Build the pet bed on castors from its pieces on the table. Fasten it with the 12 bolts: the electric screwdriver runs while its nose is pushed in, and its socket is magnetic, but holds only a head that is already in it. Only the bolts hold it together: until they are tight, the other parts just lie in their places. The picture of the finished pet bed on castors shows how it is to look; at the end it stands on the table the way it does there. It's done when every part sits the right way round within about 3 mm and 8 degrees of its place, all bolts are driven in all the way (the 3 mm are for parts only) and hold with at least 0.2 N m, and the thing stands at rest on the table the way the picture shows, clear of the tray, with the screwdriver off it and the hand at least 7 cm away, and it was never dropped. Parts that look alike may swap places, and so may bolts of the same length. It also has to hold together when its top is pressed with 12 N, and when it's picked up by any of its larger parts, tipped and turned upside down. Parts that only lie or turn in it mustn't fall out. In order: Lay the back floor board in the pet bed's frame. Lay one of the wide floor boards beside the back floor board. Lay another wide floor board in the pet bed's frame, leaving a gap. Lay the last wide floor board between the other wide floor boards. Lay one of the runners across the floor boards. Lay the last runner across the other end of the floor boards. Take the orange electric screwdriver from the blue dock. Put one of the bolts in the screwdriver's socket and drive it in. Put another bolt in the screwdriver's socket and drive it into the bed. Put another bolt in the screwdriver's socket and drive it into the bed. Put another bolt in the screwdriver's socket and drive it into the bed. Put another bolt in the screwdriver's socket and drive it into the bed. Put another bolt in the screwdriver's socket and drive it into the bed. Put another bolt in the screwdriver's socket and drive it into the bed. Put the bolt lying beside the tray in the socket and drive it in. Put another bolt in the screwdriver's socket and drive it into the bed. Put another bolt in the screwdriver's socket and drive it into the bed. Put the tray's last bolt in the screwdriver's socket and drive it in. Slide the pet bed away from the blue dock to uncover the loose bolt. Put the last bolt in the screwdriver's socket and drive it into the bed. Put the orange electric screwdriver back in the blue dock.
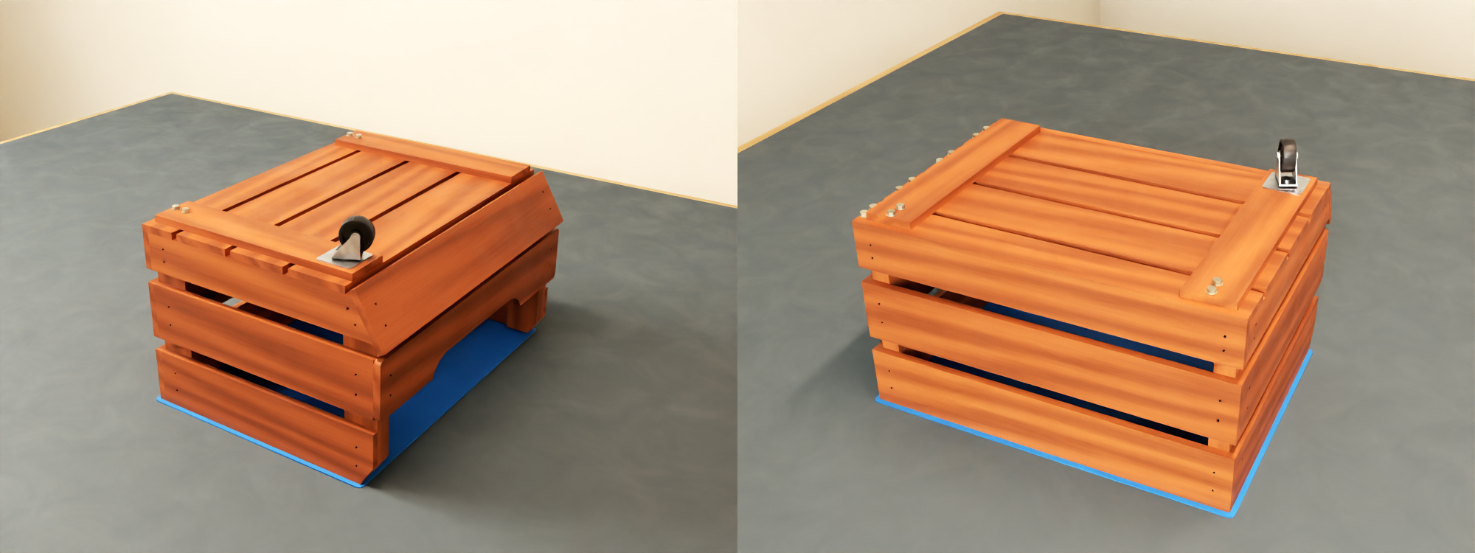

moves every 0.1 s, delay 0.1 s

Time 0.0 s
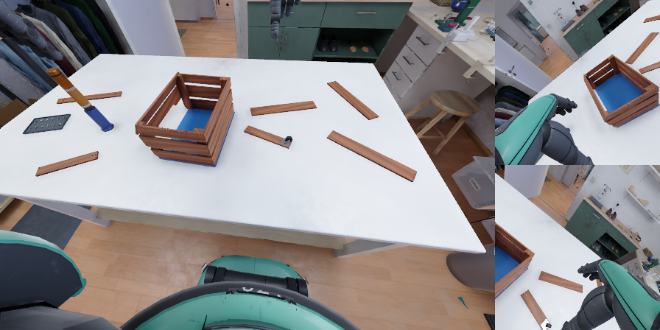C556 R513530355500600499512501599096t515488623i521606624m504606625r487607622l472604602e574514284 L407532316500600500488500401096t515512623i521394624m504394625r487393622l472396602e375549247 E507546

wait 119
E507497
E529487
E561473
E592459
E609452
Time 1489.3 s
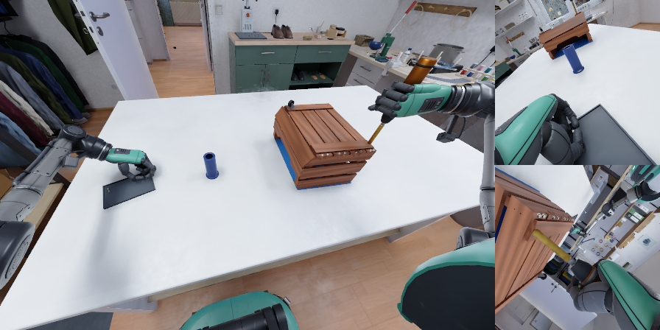C547 R590550359452513587414514451000t534565602i520539566m506538566r491534562l478532559e608574261 L414622336520597484409512460000t518461606i519445608m507457574r490460566l478461559e408567261 E486537

hold
L500501500t500497501
Lt500496500
Lt500499499i500502498
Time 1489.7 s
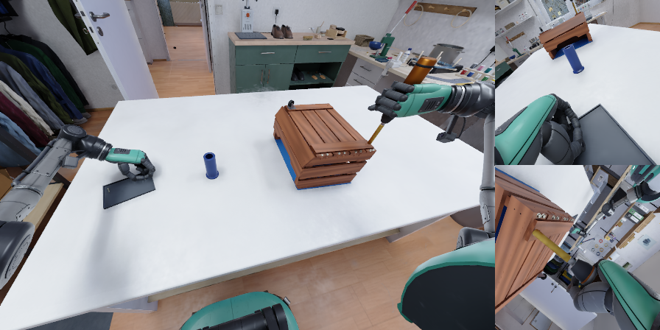C547 R590550359452513587414514451000t534565602i520539566m506538566r490534562l478532559e608574261 L414622336520597484409512460000t518460607i519447609m507457574r490460566l478461559e408566261 E486537

Lt500498498i500505497m500500497r500500498l501499498
Ri500507490 Li501505497r500500497
Rl499509488 Lt500497498i501505497m500500497l501499497
Lm500500497r500500497
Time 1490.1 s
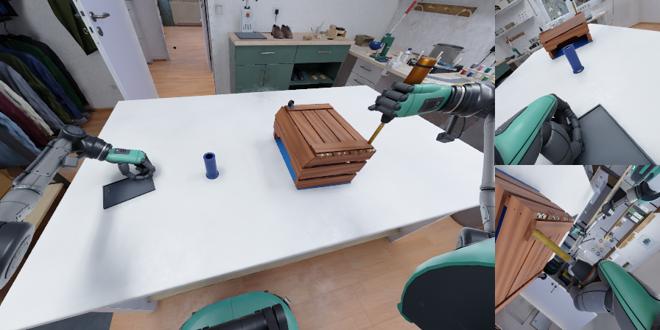C547 R590550359452513587414514451000t534564602i520539566m506537566r490534562l478532559e608574261 L414622336520597484409512460000t518460606i519448608m507457571r490460563l479460557e408567261 E486537

Lm500500497r500500497l500500498
L500500500m500500497l500500498
Lm500500497r500500497l500500498
Rr499510493 Lm500500497l500500498
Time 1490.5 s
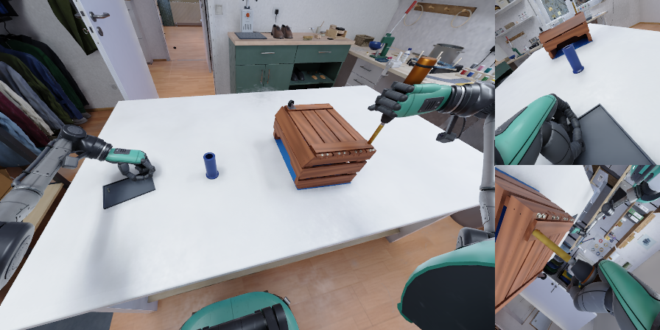C547 R590550359452513587414514451000t534564602i520539566m506537566r490534562l478532559e608574261 L414622336520597484409512460000t517461606i519448608m507456568r490460560l479460555e408567260 E486537

Lr500499498l500499498
Ri501507490 Lm500499498
Rl500510488
Lr500499499e508505503
hold
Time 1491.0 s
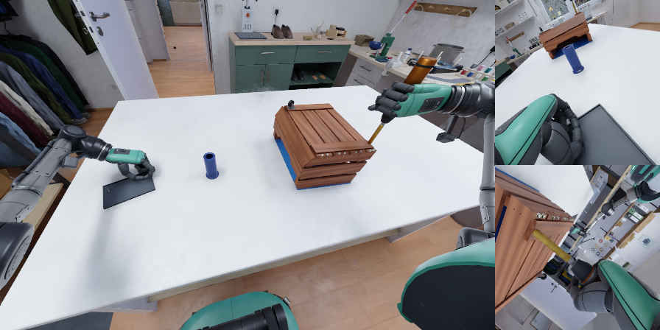C547 R590550359452513587414514451000t534564602i520539566m506537566r490534562l478532559e608574261 L414622336520597484409512460000t517461606i519448608m507455565r490459558l479459553e409567261 E486537

Lr499499499
Ri501508491
R500503501r500510493
R500502501
R500500500
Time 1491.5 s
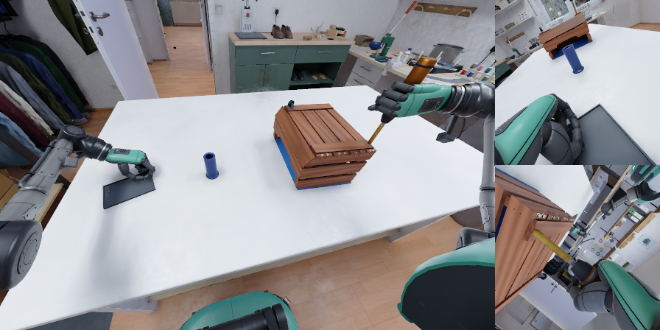C547 R590550359452513587414514451000t534564602i520539566m506537566r491534562l478532559e608574261 L414622336520597484409512460000t517461606i519448608m507455565r490458557l479459553e410568261 E486537

R501498500
R501497499
R501497499
R501495499r498510492
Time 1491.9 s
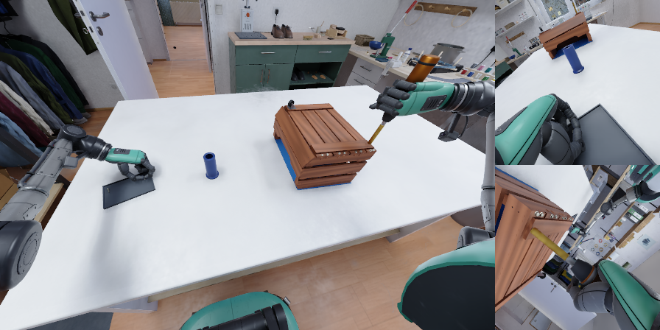C547 R590549358452513587414514451000t534565602i520539566m506538566r491534562l478532559e608574261 L414622336520597484409512460000t517461606i519448608m507455565r490458557l479459553e409568261 E486537

R500493499501500500500
R500489499
R500489499i500508491
R500489499r499510493
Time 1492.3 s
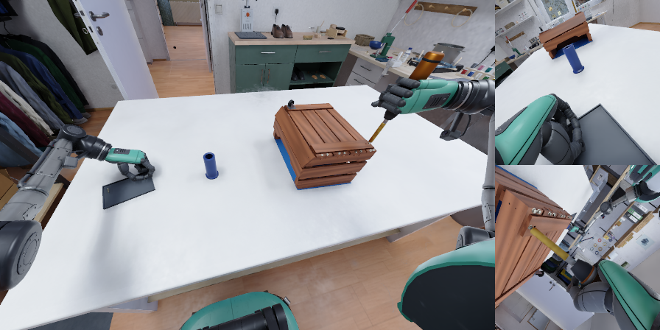C547 R590546358452511587414514451000t534565602i520539566m506538566r491534562l478532559e608573262 L414622336520597484409512460000t517461606i519448608m507455565r490458557l479459553e409568261 E486537

R500492499
R499495500
hold
hold
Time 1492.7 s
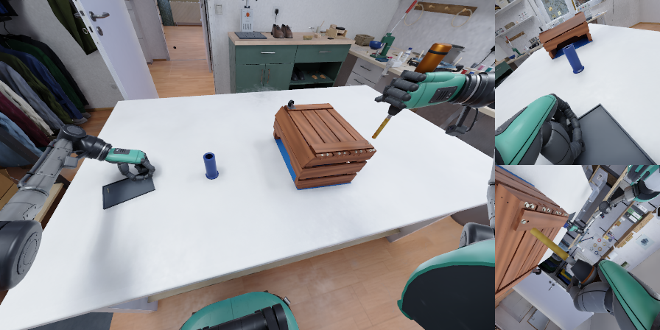C547 R590544358452511587414514451000t534565602i520539566m506538566r491534562l478532559e609572262 L414622336520597484409512460000t517461606i519448608m507455565r490458557l479459553e409568261 E486537

R500499499
hold
Rm499510493
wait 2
Ri500507490
hold
Rl500509488 L500500500
L500498500
Rm500510493 L499495499500499500500
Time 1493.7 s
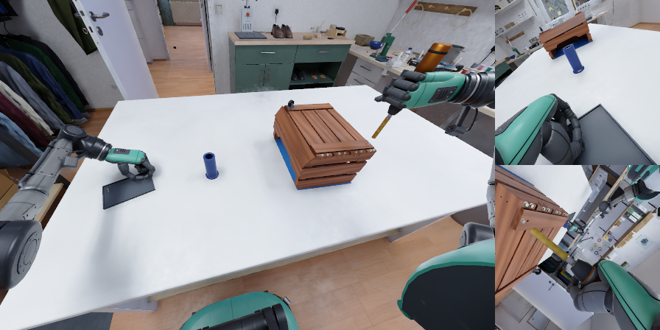C547 R590544358452511587414514451000t534565602i520539566m505537566r491534562l478532559e609572262 L414621336520597484409512460000t517461606i519448608m507455565r490458557l479459553e409568261 E486537

L498493498500498501500t501496498
L496494495499496502500
L494496493498494504500
Ri501508490 L494501493498495503500
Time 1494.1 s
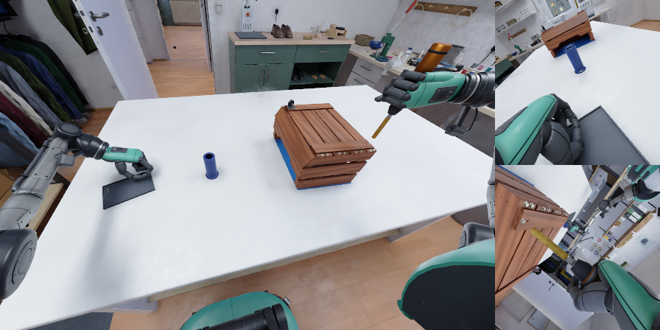C547 R590544358452511587414514451000t534565602i520539566m505537566r491534562l478532559e609572262 L412619334518597484411508455000t518461606i519448608m507455565r490458557l479459553e407571256 E486537

L497504495499496502500
L499505497
L499505498t501497498i501503498
L499503500t500499499i500501499
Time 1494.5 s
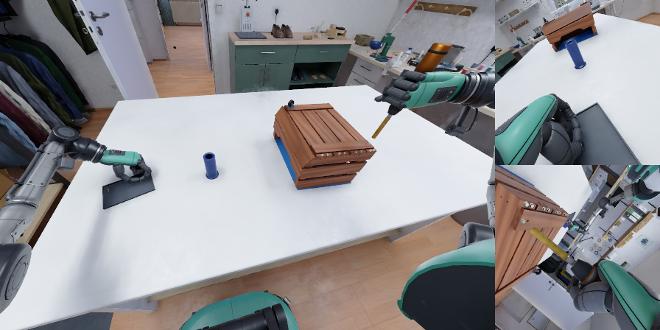C547 R590544358452511587414514451000t534564602i520539566m505537566r491534562l478532559e609572262 L412621333516597483413506452000t518461606i519448608m507455565r490458557l479459553e406574254 E486537

Lt500501500i500499500
hold
Lt500502500i500498500
Li499496500m500500502r500501502l500501501
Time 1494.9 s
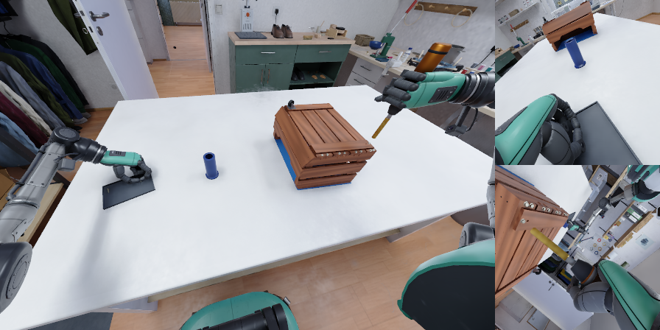C547 R590544358452511587414514451000t534564602i520539566m505537566r491534562l478532559e609572262 L412622333516597483413507452000t518462606i519447608m507455565r490458557l479459553e406573254 E486537

Lm500501505r500500503
Li500497500m500500506r500501504l501502503
Lt500501500i500498500m499499504l501501505
Lm499499503r500500502
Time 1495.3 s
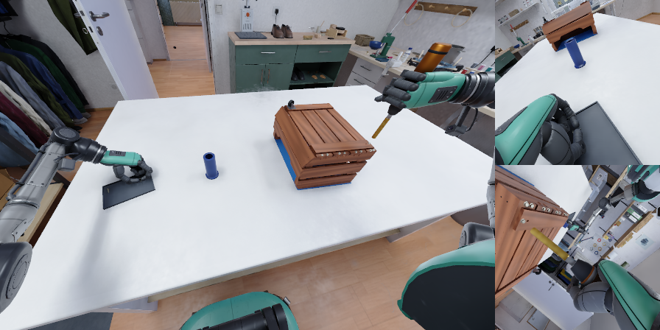C547 R590544358452511587414514451000t534564602i520539566m505537566r491534562l478532559e609572262 L412622333516597483413507452000t518463606i519443608m507456570r490459561l479461556e406573254 E486537

Rr498510493 Lr500500502
L500499499m500500502r500500502l500500502
Ri500508491l499509488 L500498499r500500502
L500496499m500500502r500500502
L500495500r500500502
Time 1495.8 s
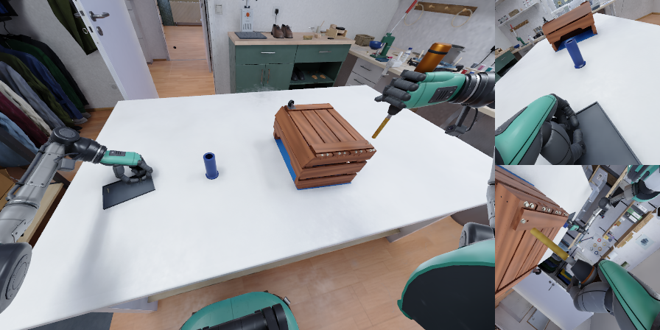C547 R590544358452511587414514451000t534565602i520539566m505537566r490534562l478532559e609572262 L412621333516597483413506452000t518464606i519442608m506455572r490459564l479461559e406574254 E486537

Rr499510493l500509488 L500495500m500501501
L500496500m500501501
L500497499
hold
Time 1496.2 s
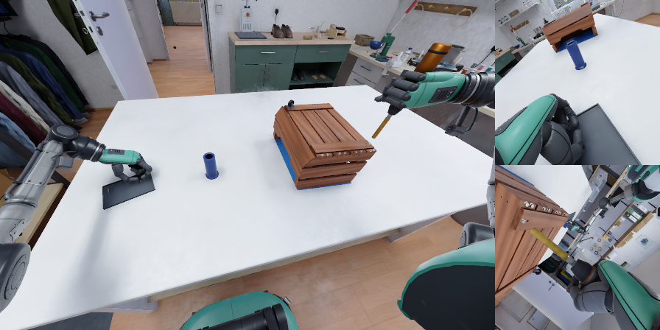C547 R590544358452511587414514451000t534565602i520539566m505537566r490534562l478532559e609572262 L412619333516597483413506452000t518464606i519442608m506456574r490459566l479461559e406573254 E486537

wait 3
Ri501507491
hold
Rm500510493
hold
hold
Rr499510493
L500497500
L499495500500499500500
L499493499500495500500
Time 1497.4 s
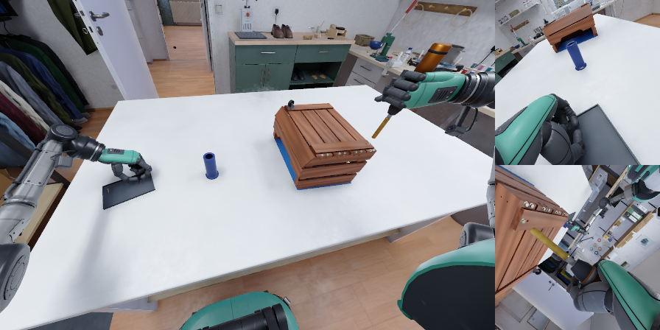C547 R590544358452511587414514451000t534564602i520539566m506537566r491534562l478532559e609572262 L412619333516597483413507452000t518464606i519442608m506457574r490459566l479461559e405573254 E486537

L500493499500489500500
L500494498499479500500
L499496497499471500500
L499498496499467499500
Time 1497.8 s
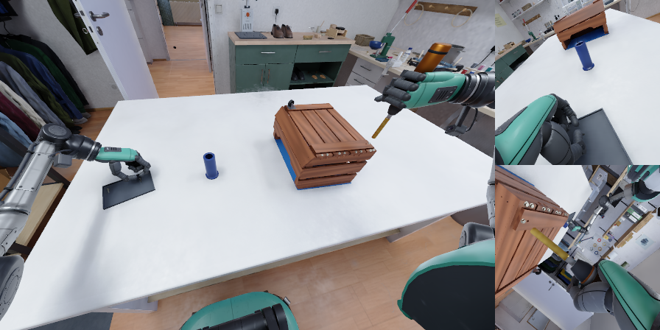C547 R590544358452511587414514451000t534564602i520539566m506537566r491534562l478532559e609572262 L412616333519597486425506434000t518464606i519442608m506457574r490459566l479461559e403580244 E486537

L499498496499465499500
L499498496499464499500
L500498497499464500500
L500498497499464500500
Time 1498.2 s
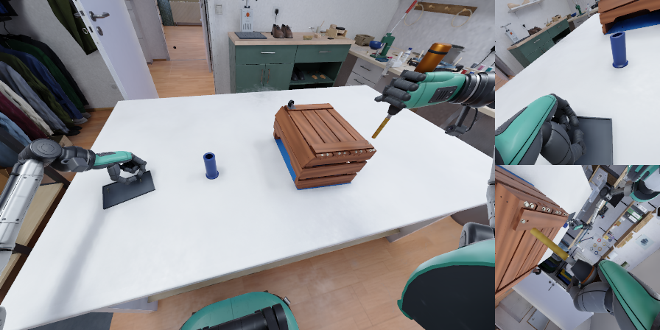C547 R590544358452511587414514451000t534564602i520539566m506537566r491534562l478532559e609572262 L411615332525597496467505406000t518464606i519442608m506457574r490459566l479461559e402588230 E486537

L501498496499464499500
L501499496499465499500
L501499496499465500500
L501498497499464500500
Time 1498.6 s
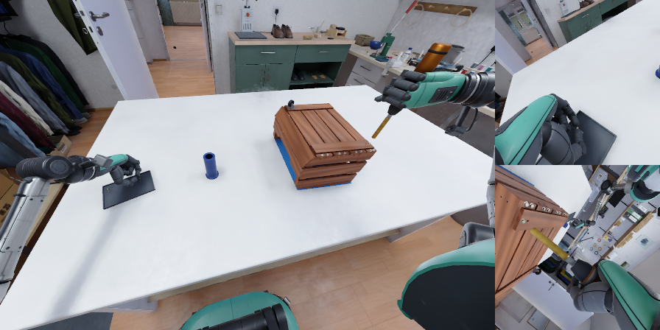C547 R590544358452511587414514451000t534564602i520539566m506537566r491534562l478532559e609572262 L411615331524597508517503402000t518464606i519442608m506457574r490459566l479461559e406594221 E486537

L501498497499464500500
L502499497498464500500
L502500497498464500500
Rr499510492 L502499498498464500500
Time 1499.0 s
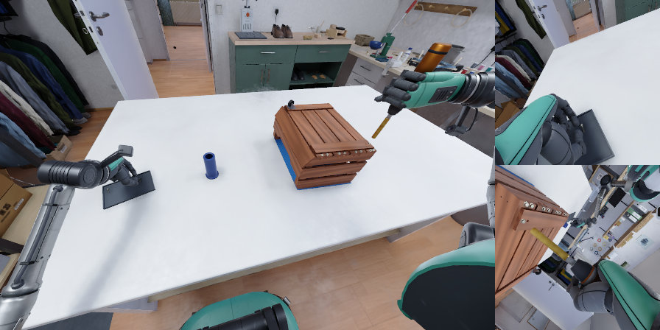C547 R590544358452511587414514451000t534564602i520539566m506537566r491534562l478532559e609572262 L412614330518597518564502423000t518464606i519442608m506457574r490459566l479461559e416599223 E486537

L502499498498464500500
L502499498498464500500
L502499498498465500500t500501500i500499500e518497525
L503499498498465499500e506491527
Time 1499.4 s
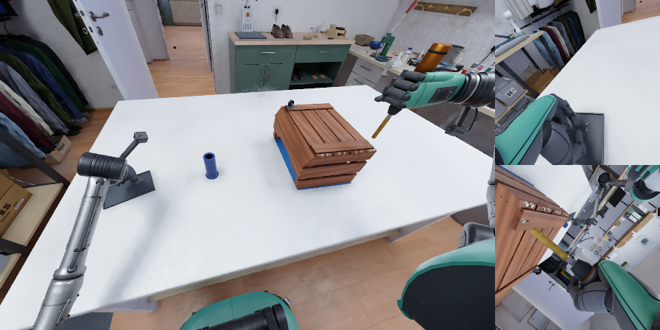C547 R590544358452511587414514451000t534564602i520539566m506537566r491534562l478532559e609572262 L412613329508597524594501465000t518464606i519442608m506457574r490459566l479461559e426600231 E486537

L502499498498466500500
Ri500508490r499510493 L502502498498472500500e512493524
L503506499498479500500
L501507499498488500500
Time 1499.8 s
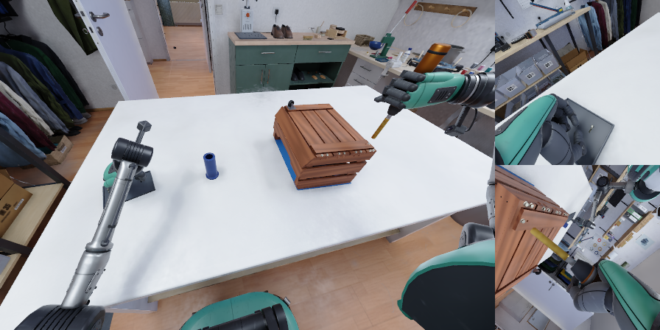C547 R590544358452511587414514451000t534565602i520539566m506537566r491534562l478532559e609573262 L412614328498597524600500508001t517465606i519441608m506457574r490459566l479461559e430598240 E486537

L500505500
L500503499
hold
Rl501509487
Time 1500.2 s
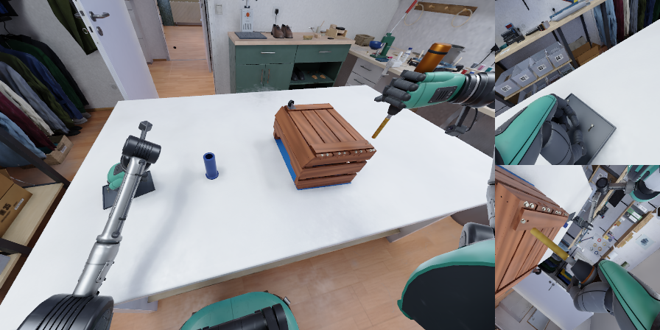C547 R590544358452511587414514451000t534565602i520539566m506537566r491534562l478532559e609572262 L412616328496597522599500515001t517465606i519441608m506457574r490459566l479461559e431597241 E486537

L500500500
Rl500509488
hold
Rl500508488
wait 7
Rm499510493
Rl500508489
hold
hold
hold
hold
Rr498510493
hold
hold
Ri501508491
Rr499510493
hold
hold
Rm500510494
hold
hold
hold
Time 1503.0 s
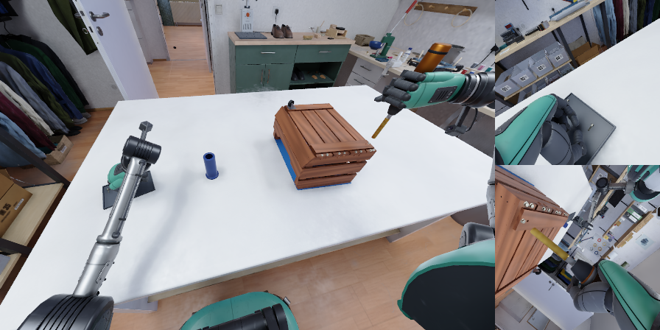C547 R590544358452511587414514451000t534565602i520539566m505538566r490534562l478532559e609572262 L412616328496597522599500515001t517465606i519441608m506457574r490459566l479461559e431597241 E486537

Rm500510493
hold
L500500500501498500500
L499502503501494500500
L499504505500489499500
Rr499510493 L499506508500486499500
L499507508500485500500
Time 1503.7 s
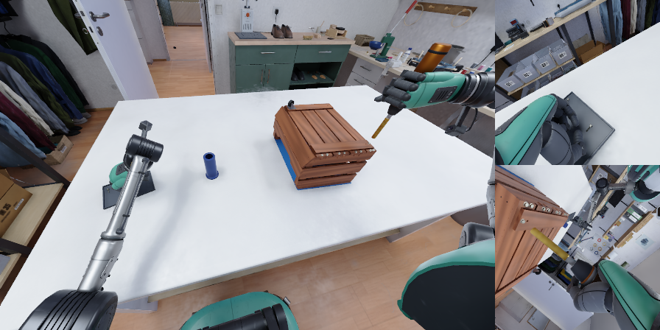C547 R590544358452511587414514451000t534565602i520539566m506538566r490534562l478532559e609572262 L412617330495597522597499526001t517465606i519441608m506457574r490459566l479461559e434595245 E486537

L499507507500486501500
L499507505500489500500
L500506503
L499504500
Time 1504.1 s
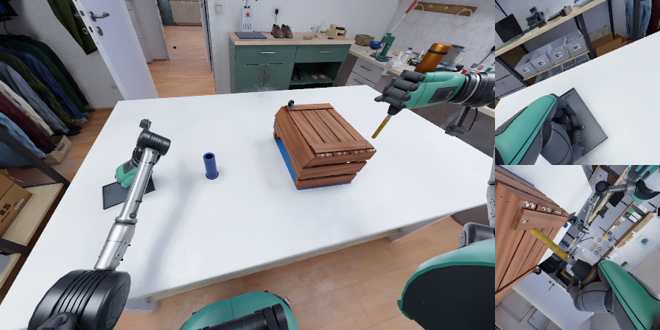C547 R590544358452511587414514451000t534565602i520539566m506538566r491534562l478532559e609572262 L411621333491597521590499543001t517465606i519441608m506457574r490459566l479461559e437592250 E486537

L500504499
L500503499
hold
hold
